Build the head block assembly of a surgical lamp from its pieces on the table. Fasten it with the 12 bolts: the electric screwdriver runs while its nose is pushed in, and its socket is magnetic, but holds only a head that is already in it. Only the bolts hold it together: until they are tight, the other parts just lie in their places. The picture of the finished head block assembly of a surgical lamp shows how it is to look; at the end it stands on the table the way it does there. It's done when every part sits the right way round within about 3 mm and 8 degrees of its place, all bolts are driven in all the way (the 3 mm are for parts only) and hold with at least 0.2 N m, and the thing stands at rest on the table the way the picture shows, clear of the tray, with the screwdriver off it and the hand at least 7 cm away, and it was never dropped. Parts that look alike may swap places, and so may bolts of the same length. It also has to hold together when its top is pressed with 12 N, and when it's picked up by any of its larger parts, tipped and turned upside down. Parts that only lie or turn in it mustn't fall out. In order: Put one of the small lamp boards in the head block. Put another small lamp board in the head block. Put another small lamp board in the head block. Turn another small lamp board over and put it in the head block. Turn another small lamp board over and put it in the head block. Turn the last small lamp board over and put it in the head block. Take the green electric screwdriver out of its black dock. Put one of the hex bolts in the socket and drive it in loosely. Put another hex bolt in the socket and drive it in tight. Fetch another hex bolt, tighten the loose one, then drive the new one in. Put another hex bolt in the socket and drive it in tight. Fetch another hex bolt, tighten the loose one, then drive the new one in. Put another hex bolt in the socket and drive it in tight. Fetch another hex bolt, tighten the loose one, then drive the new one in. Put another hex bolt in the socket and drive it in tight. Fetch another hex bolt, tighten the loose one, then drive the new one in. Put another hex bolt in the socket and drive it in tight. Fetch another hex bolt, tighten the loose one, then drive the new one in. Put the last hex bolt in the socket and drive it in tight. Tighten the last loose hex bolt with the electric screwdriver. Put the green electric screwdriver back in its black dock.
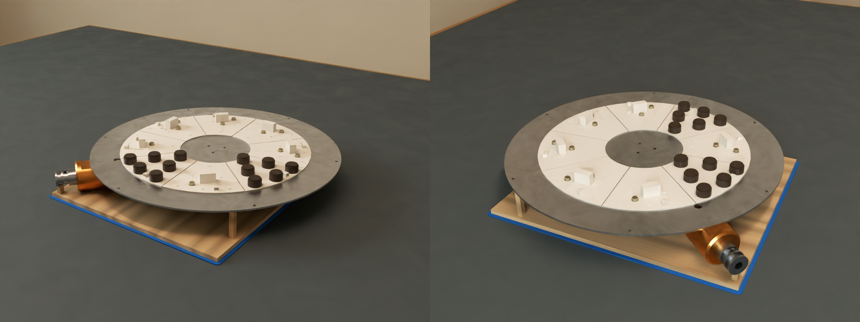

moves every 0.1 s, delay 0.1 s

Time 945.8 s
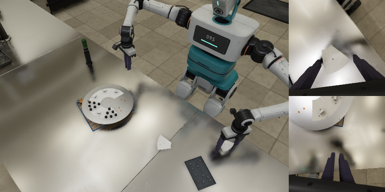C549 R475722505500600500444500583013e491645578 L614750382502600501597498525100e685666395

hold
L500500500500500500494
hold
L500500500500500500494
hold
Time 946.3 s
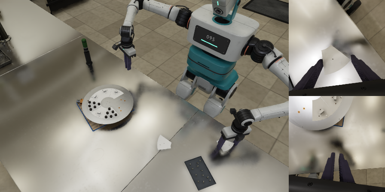C549 R475722505500600500444500583013e491645578 L614750382502600501597498525088e685666395

L500500500500500500494
hold
L500499500500500500494
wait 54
R500500500500500500507
R501500500498499500500 L500495500
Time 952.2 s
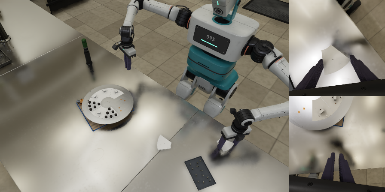C549 R475722505500600500444500583013e491645578 L614750382502600501597498525082e685665395

R502500499496497500500 L500487500
R504499497493495500500 L497479503502499499500
R507499495489492499500 L493474507504497498500
R508499495487490498500 L486475513506494497500
R508499495486490498500 L479481520509492496500
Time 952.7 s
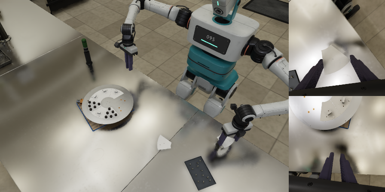C549 R478721503501599487436511576020e494648584 L612740384504600505596495528082e684664395

R509498495485490499500 L474488524512491495500e467503486
R509498495485489499500 L471492527513489494500
R509497495485489499500 L470492528513488494500
R509497495485490500500 L470492529513489495500
R509498495484491501500 L470493529513489495500
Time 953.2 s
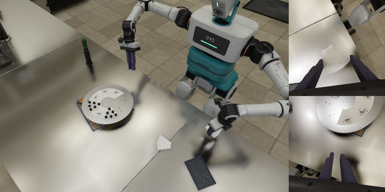C549 R483720500508591460423531555020e503657597 L597734399511595529587477543082e666666388

R509497495484491501500 L470493528513488495500
R508496495484491502500 L470492527513488495500
R509496495484492503500 L469492527513489495500
R509497496484492503500e521516514 L468492528514489495500
R508496496484492504500 L468492528513488495500
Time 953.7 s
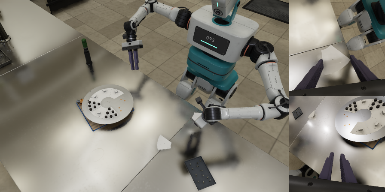C549 R488718497513576436414540531020e514664606 L580729415512583554573455552082e649671387

R509496495484492504500 L468491528513488495500
R510496496484492503500e514506508 L469491527513488495500
R508495497484493504500e512501507 L469492526513488495500
R508496497484493504500e511504506 L468492526513488495500
R509495497483493505500e510506504 L468492526513489495500
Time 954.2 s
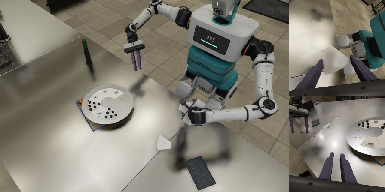C549 R493716495518555418408538505020e523670611 L563724430506565575554434552082e634676390

R508495497483494505500e509505504 L467491527513489495500
R509495497484496505500 L468490527513488495500
R508495497483497506500 L469490527513488494500
R508495498483497507500 L468490526514488494500
R508494498483496507500e508517499 L467491525514488495500
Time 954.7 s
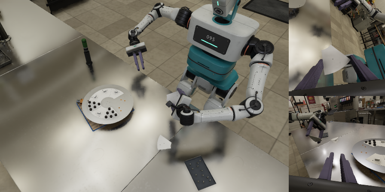C549 R497713493521528406405527486020e529677613 L545719446494544590535417543082e624682396

R509493498484496506500e487484500 L470492522512489496500
R508496497487497505500e468457497 L474493520510490496500
R506498495490499504500e463457490 L476493518509491496500
R506498488491499504500e463468482 L473493519510490496500
R508497481491499503500 L469491522512489495500
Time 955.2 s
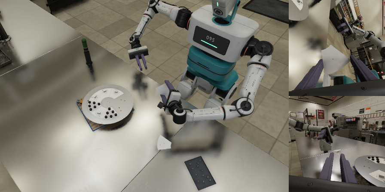C549 R502711491525507403404512476020e521667611 L530715457480526595520406529082e618689401

R508498479494500502500 L468491523513488495500
R506500480 L467492523513488495500
R504499487 L467491522513488495500
L469492521512489495500
L475494517510491496500
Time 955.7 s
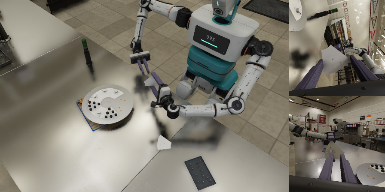C549 R505710482525500403403508475020e506659600 L512710470461505592505400508082e613696409

R500500500 L483495511507493497500
L491497506503496498500
hold
L500500500500500500500
hold
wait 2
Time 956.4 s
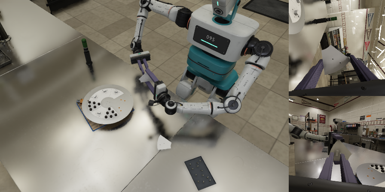C549 R505710482525500403403508475020e506659600 L505708475454499589501400500082e611700413

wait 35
R500500499
R501499494
R503499490501500500500
R504500487
R503500486
R503501487e492501491
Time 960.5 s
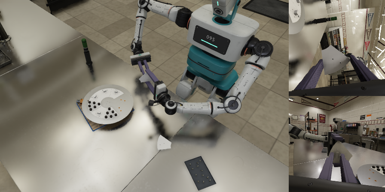C549 R506710477525501403403508475020e503658597 L505708475454499589501400500082e611700413

R502500491
R501500495
hold
hold
R500500501500500500480
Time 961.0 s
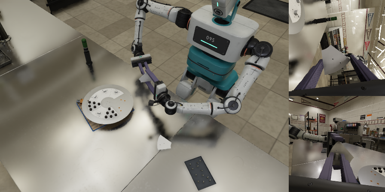C549 R507710474525501403403508475020e500658593 L505708475454499589501400500082e611700413

hold
hold
hold
hold
hold
hold
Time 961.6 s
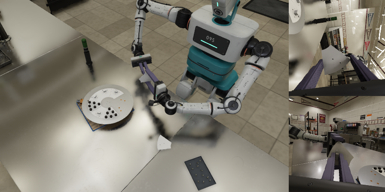C549 R507710474525501403403508475008e500658593 L505708475454499589501400500082e611700413

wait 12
L500500500500500500518
hold
hold
hold
hold
hold
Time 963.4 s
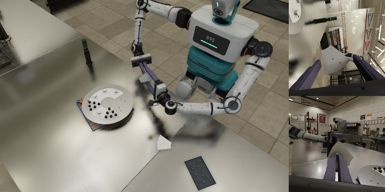C549 R507710474525501403403508475007e500658593 L505708475454499589501400500100e611700413

L501500497
L505500491
L510500481
L515500472
L516500470
L513500476
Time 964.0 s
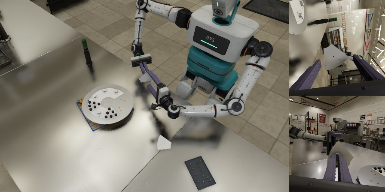C549 R507710474525501403403508475007e500658593 L509708467454499589501400500100e615700410

L508500485
L503500494
hold
hold
L500500500
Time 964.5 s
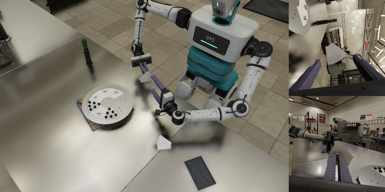C549 R507710474525501403403508475007e500658593 L513708459454499589501400500100e618699407

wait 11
R499500498501501500500
R496502495504501500500
R493504491509501501500
R490507487513502501500
R487508485516503501500
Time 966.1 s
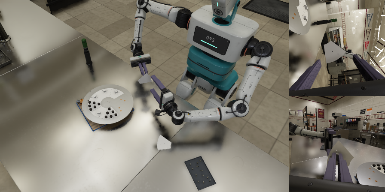C549 R504711471523511403403510478007e501658594 L513708459454499589501400500100e618699407

R486509484518503502500
R485508484517504502500e494497493
R486507485515504501500
R487507486515503501500e489490483
R487507486516503501500 Le500498501
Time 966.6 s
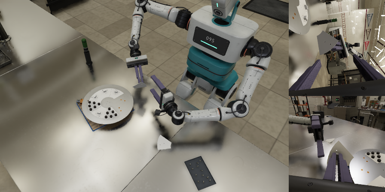C549 R497715462518540410402513487007e498656590 L513708459454499589501400500100e619699407

R486508486517504501500e483471467
R484508486518504502500e485471464
R484511486519504502500e487469458
R483509486519504502500e491468455
R483507487519504501500e494473455
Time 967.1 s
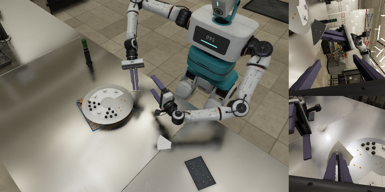C549 R489720454511568427401513497007e489642573 L513708459454499589501400499100e618699407

R484506486518504501500e496480455
R485507486518504502500e497488456
R485507486518504502500e498495456
R485506486518503502500e499500456
R485506486518503502500e501505455
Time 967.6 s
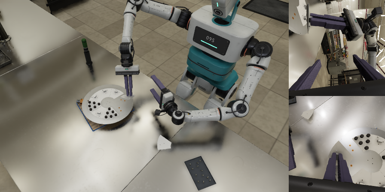C549 R480724447505589455401510508007e487633548 L513708459454499589501400500100e618699407

R485506487517504502500e503509454
R485506487517504502500
R485506487518503502500
R487507487516503502500
R488509489513502502500
